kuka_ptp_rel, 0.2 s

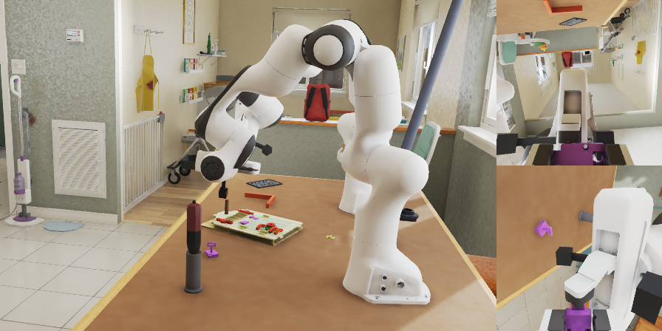R joints 39 8 0 128 94 39 -41, 493 64 260, 5 84 -54, -7 54 84, 19. L joints -37 13 50 139 91 68 27, 503 84 251, 0 -99 -15, 100 -1 9, 40. Camera 208 1623 590, 15 -96 -22, -99 -16 4

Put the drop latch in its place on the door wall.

R: GRIP(0.0)
L: PTP_REL {A1 0.00, A2 0.05, A3 -0.02, A4 -0.01, A5 -0.02, A6 0.03, A7 -0.03}
L: GRIP(54.5)
